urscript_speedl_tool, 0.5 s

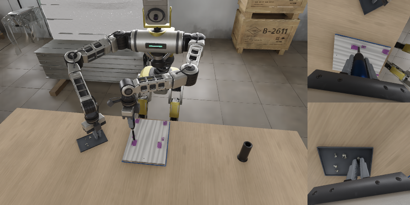R -331 815 719, 0 100 0, 72 0 69, 9. L -127 683 684, 0 100 -1, 13 1 99, 31. Base. Camera 1590, -2 63 77, 100 3 0

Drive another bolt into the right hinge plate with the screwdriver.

speedl(in_tool([0.000, 0.000, 0.000, 0.00, 0.00, 0.00]), a=5) # right
rq_move(233) # right
speedl(in_tool([0.000, 0.000, 0.019, 0.00, 0.00, 0.00]), a=5) # left
rq_move(254) # left
set_base([0.000, 0.000, 0.000])
